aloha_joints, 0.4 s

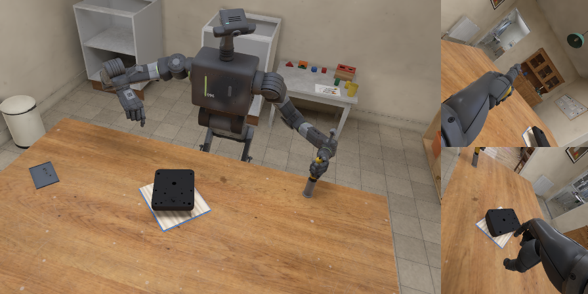R joints 54 66 -20 118 102 -91 -13, 377 -270 295, 0 0 -100, 50 86 0, 38, tips 15 10 124, 15 83 125, 6 43 74, -10 40 66, -21 39 60. L joints -32 20 55 110 132 -54 6, 289 448 206, 58 -81 8, -81 -58 -9, 0, tips 66 -95 80, 22 -52 85, 5 -48 82, -12 -46 80, -30 -56 83. Torso joints 265. Base. Camera 1379 324 1126, -75 -17 -65, -28 96 7
[-0.551, 0.357, 0.953, 1.926, 2.299, -0.949, 0.096, 0.00, 0.066, -0.095, 0.080, 0.022, -0.052, 0.085, 0.005, -0.048, 0.082, -0.012, -0.046, 0.080, -0.030, -0.056, 0.083, 0.949, 1.147, -0.342, 2.057, 1.775, -1.586, -0.234, 0.40, 0.015, 0.010, 0.124, 0.015, 0.083, 0.125, 0.006, 0.043, 0.074, -0.010, 0.040, 0.066, -0.021, 0.039, 0.060, 0.265, 0.000, 0.000, 0.000]

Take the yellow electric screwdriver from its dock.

[-0.575, 0.375, 0.985, 1.974, 2.303, -0.925, 0.154, 0.01, 0.065, -0.095, 0.080, 0.022, -0.050, 0.081, 0.005, -0.047, 0.078, -0.012, -0.045, 0.077, -0.030, -0.056, 0.082, 0.947, 1.149, -0.340, 2.058, 1.777, -1.585, -0.234, 0.40, 0.014, 0.010, 0.124, 0.015, 0.084, 0.125, 0.006, 0.044, 0.074, -0.010, 0.040, 0.066, -0.021, 0.039, 0.060, 0.266, 0.000, 0.000, 0.000]
